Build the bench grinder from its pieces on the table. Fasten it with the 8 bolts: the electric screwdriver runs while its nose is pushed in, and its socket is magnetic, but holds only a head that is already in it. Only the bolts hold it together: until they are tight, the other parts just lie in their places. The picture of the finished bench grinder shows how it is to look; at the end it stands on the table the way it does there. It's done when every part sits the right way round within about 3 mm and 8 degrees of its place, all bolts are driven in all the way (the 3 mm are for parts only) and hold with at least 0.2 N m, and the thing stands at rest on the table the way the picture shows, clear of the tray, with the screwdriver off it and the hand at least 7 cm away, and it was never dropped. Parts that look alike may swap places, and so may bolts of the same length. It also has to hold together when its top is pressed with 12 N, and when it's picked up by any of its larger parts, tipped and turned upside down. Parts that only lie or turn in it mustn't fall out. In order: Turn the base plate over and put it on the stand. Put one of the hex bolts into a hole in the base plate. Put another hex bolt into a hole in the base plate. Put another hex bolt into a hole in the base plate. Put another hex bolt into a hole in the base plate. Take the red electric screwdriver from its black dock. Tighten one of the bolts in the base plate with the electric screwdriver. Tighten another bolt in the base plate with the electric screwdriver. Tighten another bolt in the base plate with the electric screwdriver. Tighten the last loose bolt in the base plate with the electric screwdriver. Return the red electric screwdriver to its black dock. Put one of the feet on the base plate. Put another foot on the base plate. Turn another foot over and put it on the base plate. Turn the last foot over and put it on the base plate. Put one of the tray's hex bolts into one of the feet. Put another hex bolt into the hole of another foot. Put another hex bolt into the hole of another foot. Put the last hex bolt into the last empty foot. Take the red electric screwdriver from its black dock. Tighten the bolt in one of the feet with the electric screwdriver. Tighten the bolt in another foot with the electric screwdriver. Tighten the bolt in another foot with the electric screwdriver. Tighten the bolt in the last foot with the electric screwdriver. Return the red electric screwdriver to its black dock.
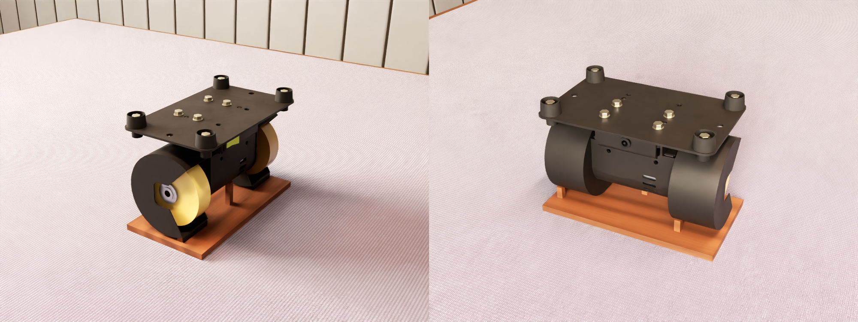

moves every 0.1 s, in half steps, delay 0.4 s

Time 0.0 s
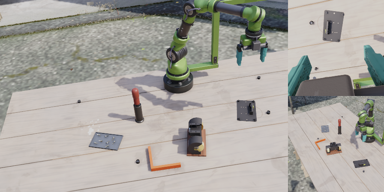C540 R595724561500600500401500488094e539678613

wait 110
R500494500
R500476500
R502470501500496500500
R504490501500486500500
R507524504500474500500
R511564505500460500500
R512592508500452500500
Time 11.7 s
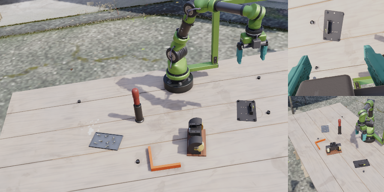C540 R595721561500600500401500488094e539678613

R512604510500450500500
R510604509500448500500
R512602510500448500500
R512602510500448500500
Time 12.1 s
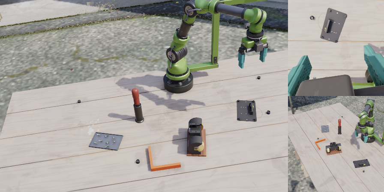C540 R597729562500600500407500464094e539678613

R512600508500448500500
R510598507500450500500
R510600509501450498500
R512598510501450498500
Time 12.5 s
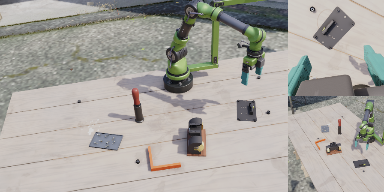C540 R600752564500600500428500431094e540678612

R510584507500456500500
R509568505498466499500
R506554502498482499500
R504542501500492500500
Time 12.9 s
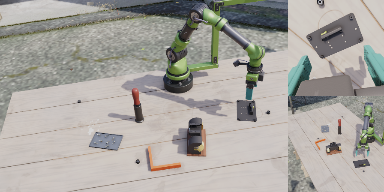C540 R602775566500600501460501408094e544682606

R502522501
hold
hold
hold
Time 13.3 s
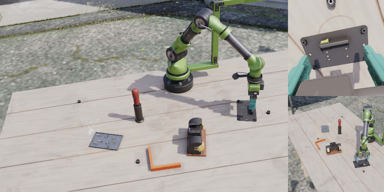C540 R604789567500600500480500402094e549687601

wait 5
R500500500500500500490
R500506500
R499518502
R499528502
R499534502
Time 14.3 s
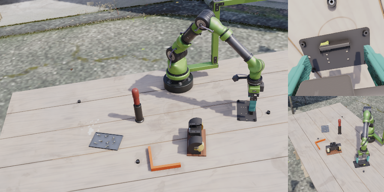C540 R604791567500600500481500402094e550688600

R499534502
R502530501
R500524500
R500516500
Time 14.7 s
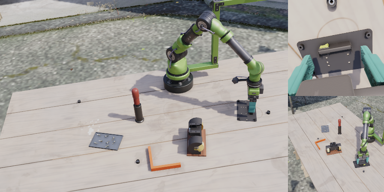C540 R604795567500600500481500402084e551689599

R499510502
hold
hold
R501500498500500500460
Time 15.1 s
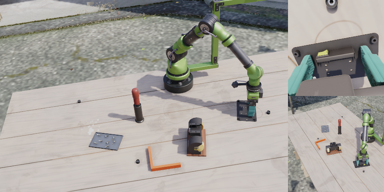C540 R604801567500600500481500402084e554692596

R501500498500500500460
R500500500500500500460
hold
R500500500500500500460
R500500500500500500460
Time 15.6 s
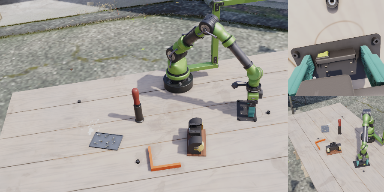C540 R604802567500600500481500402084e554692596

R500500500500500500490
R500500500500500500490
R500500500500500500490
hold
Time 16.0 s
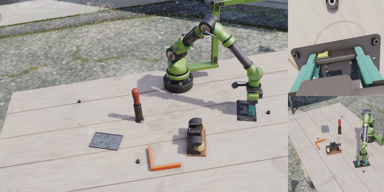C540 R604802567500600500481500402064e554692596

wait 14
R500498500
R500486500
R501468498
R488442490500494500500
R472424481498488499500
R451424470500480500500
R431436460500470500500
R418446452500464500500
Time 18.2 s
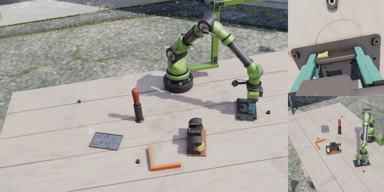C540 R604798567500600500481500402063e553691597

R415452449498462499500
R413456448498462499500
R411458448498462499500
R414464446500462500500
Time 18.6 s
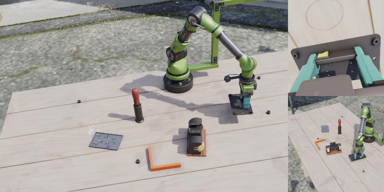C540 R591782560501600500500500400063e542683601

R416470447498462501500
R415478449498462501500
R417486450498462499500
R417492450498462499500
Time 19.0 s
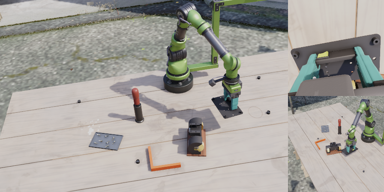C540 R572773548503600499528498404063e530679604

R415496451498462501500
R415500449498462501500
R417504450498464501500
R433516459498472501500
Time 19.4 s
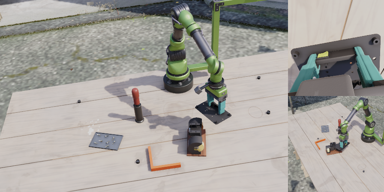C540 R553769537504600498555497416063e523678603

R454526471498480499500
R475528486498488499500
R490522497
R499512502
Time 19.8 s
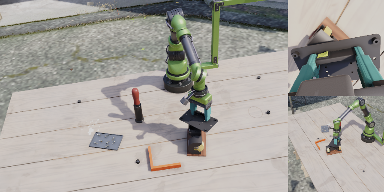C540 R535770527504600498575496434063e517680598

hold
hold
R500498500
hold
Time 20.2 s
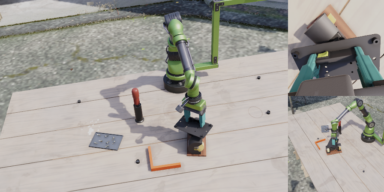C540 R530775524504600497580495440063e514683594

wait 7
R500500500
R500504500
hold
R498504501
R498504501499500502500
R498504499
hold
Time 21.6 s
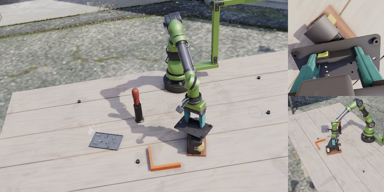C540 R530776524504600497580495440063e514683594

R500502500500500500521
hold
hold
hold
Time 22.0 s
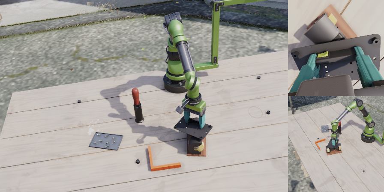C540 R530777525504600497580496440063e514683594

hold
hold
hold
hold
hold
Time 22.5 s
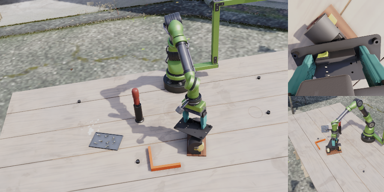C540 R530777525504600497580496440084e514683593

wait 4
R500492500500500500510
R502470499499500502500
R504458499498502508500
R510468503493508517500
R513482506485514529500
R520492508479520542500
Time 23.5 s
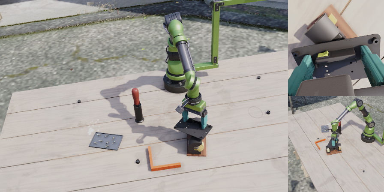C540 R530776525503600497580496440086e514683594

R524500510475522549500
R525500508470522549500
R525498508468522549500
R527496508464522548500
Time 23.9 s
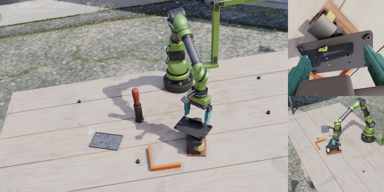C540 R531770525490599492577502436094e519680598

R529494509463520547500
R528494511461518547500
R530492511461516545500
R532492512462512543500
